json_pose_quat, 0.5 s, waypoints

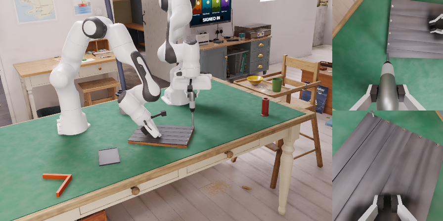R 454 -26 34, 21 56 -80, 95 -30 4, 11. L 478 176 208, 1 0 -100, -64 -77 0, 30. Camera 1823 -744 797, -81 45 -38, 51 86 -5
{"right": {"position": [0.454, -0.026, 0.034], "rotation": [0.170, -0.761, -0.569, -0.263], "gripper": 0.011}, "left": {"position": [0.478, 0.176, 0.208], "rotation": [0.000, 0.940, -0.342, 0.005], "gripper": 0.030}}

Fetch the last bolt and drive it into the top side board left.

{"right": {"position": [0.453, -0.026, 0.031], "rotation": [0.169, -0.760, -0.569, -0.263], "gripper": 0.012}, "left": {"position": [0.479, 0.176, 0.205], "gripper": 0.000}}
